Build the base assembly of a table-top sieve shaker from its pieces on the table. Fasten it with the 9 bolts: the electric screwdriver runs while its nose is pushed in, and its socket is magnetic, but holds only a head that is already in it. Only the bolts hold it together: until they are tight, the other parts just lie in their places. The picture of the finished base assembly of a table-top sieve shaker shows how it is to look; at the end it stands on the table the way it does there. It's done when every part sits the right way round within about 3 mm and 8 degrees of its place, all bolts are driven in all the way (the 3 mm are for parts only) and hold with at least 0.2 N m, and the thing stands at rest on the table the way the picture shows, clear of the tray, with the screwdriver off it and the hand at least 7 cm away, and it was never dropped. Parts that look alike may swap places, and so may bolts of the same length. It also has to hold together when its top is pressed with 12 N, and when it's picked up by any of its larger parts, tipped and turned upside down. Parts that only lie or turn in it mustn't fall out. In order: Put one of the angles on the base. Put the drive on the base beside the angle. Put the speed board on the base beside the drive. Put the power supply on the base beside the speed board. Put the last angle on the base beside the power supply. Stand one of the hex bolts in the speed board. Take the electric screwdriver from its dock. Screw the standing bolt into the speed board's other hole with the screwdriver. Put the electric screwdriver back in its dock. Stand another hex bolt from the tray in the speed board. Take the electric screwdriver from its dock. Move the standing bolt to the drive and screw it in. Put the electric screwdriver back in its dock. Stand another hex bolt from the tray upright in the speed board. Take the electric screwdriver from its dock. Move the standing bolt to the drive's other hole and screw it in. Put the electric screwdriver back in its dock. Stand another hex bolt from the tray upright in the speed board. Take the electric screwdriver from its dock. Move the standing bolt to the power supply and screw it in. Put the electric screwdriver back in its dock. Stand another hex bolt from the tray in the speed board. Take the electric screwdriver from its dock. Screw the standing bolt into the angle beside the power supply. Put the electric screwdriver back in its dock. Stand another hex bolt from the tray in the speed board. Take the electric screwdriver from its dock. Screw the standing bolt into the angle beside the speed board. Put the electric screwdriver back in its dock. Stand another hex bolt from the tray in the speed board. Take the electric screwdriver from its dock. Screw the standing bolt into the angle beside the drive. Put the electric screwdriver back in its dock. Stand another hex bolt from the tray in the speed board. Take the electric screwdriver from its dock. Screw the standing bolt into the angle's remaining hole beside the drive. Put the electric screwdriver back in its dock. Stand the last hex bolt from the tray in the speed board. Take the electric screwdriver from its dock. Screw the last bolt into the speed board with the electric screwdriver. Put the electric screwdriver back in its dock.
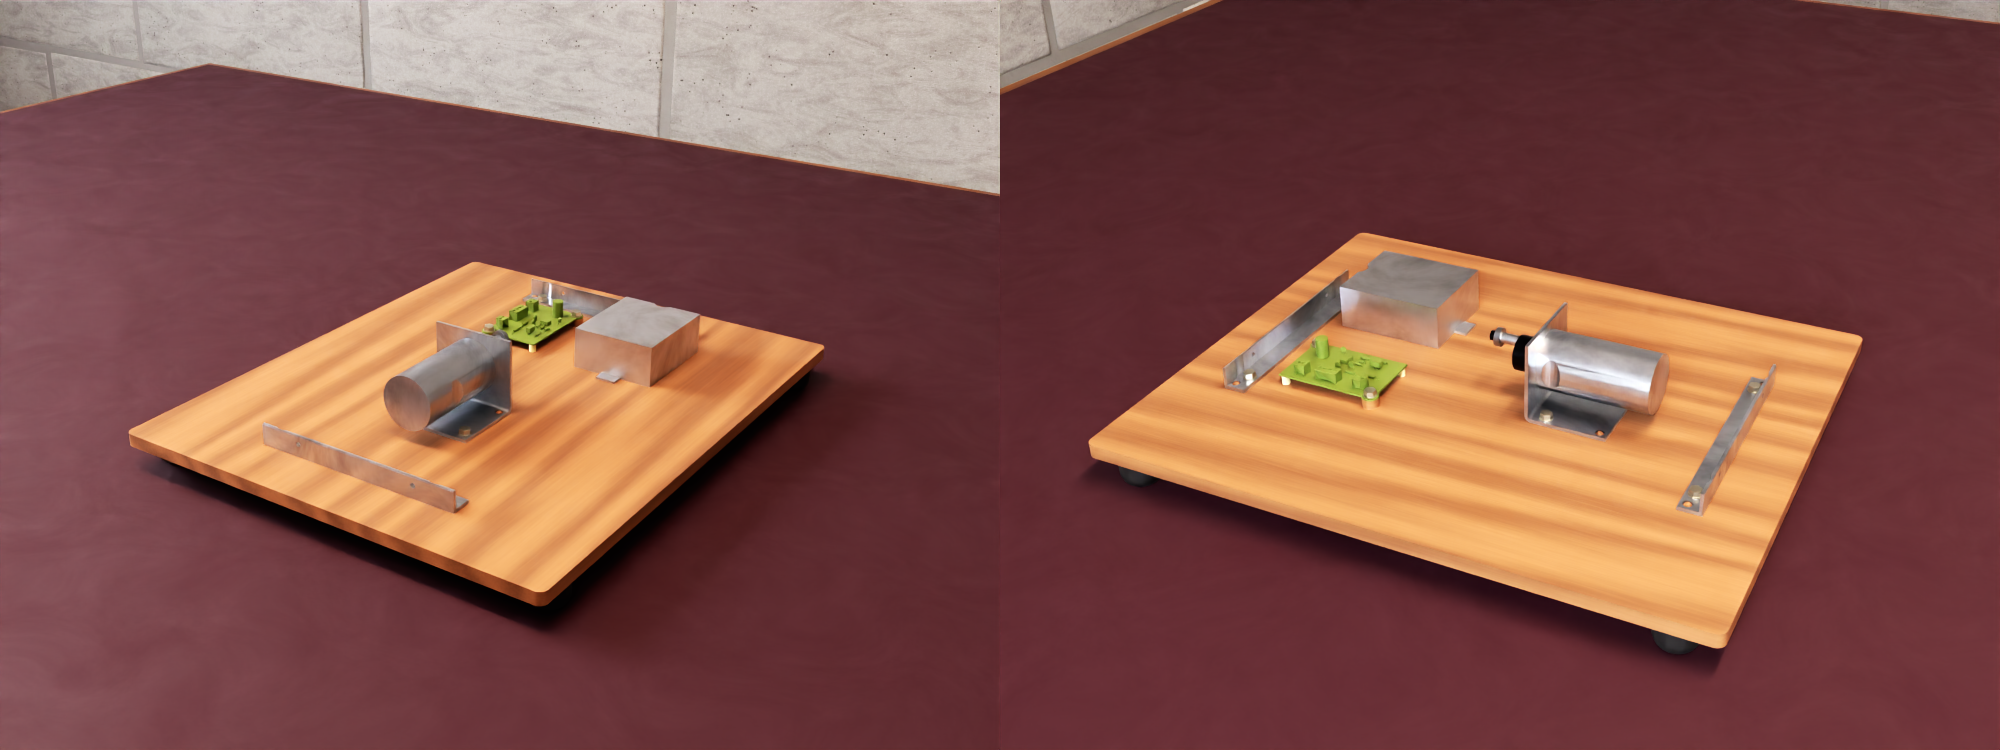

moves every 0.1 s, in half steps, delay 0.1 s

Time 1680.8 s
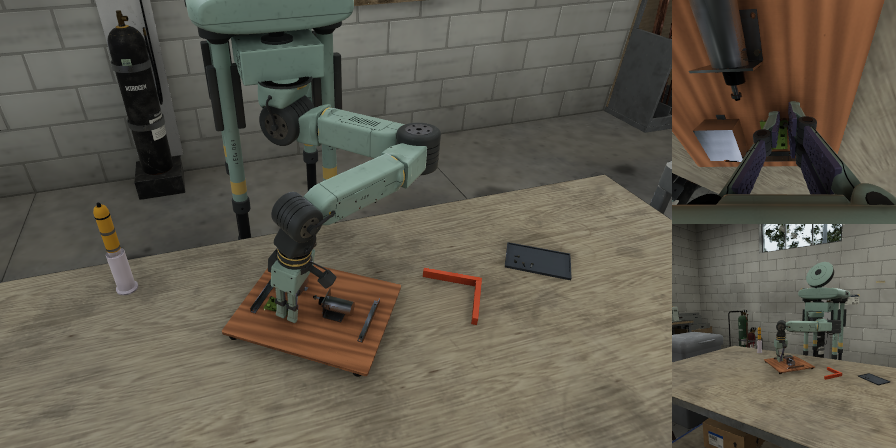C536 R475685432487599508460502408011e544626494

R500484500
R498484501
R499488498
R499494498
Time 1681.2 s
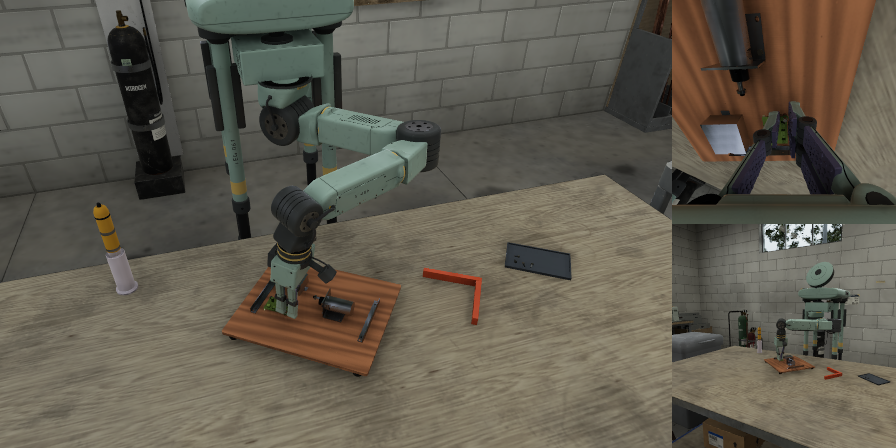C536 R475681432487599507461502408011e544624494

hold
R500498500
hold
R500500500
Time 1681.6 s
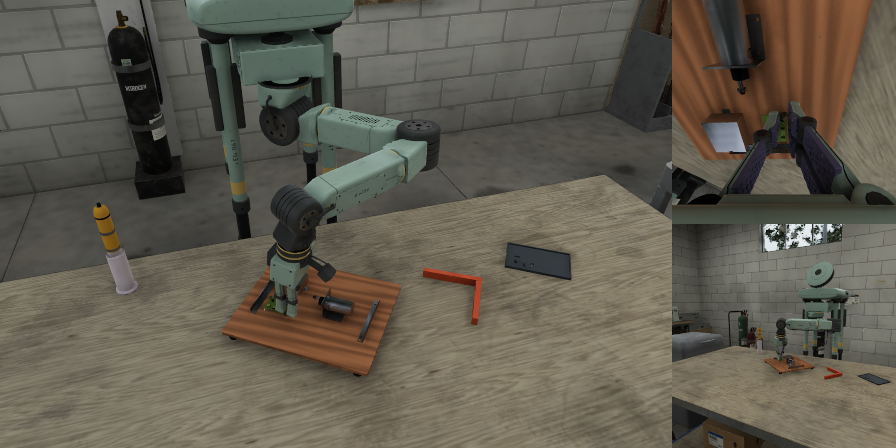C536 R475681432487599508460502408011e544624493

hold
hold
hold
hold
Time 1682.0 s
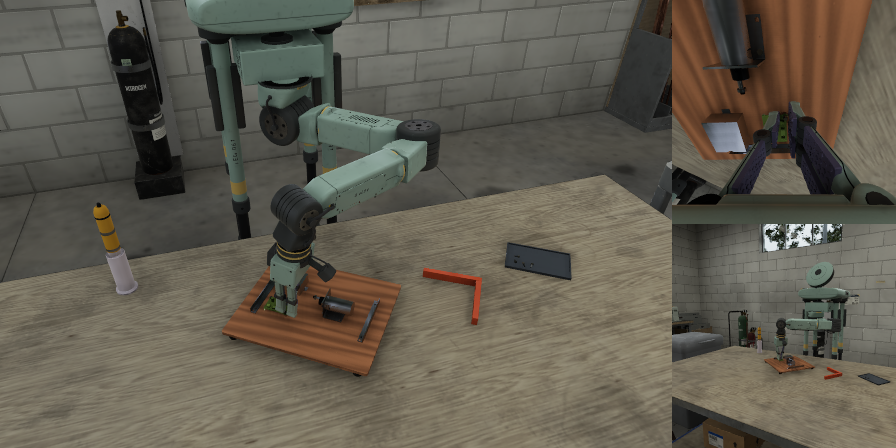C536 R475681432487599508460502408011e544624493

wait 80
R500498500
R500494500
R497484502500504500500
R490474506500508500500
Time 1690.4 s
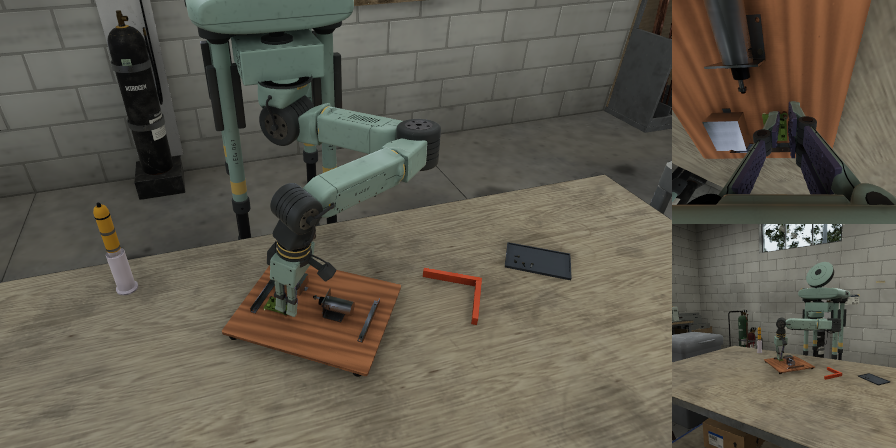C536 R475679432487599508460502409011e544623493

R475464512499518498500
R459458516499530498540e483484478
R439460523498540497540
R422464533498548497540
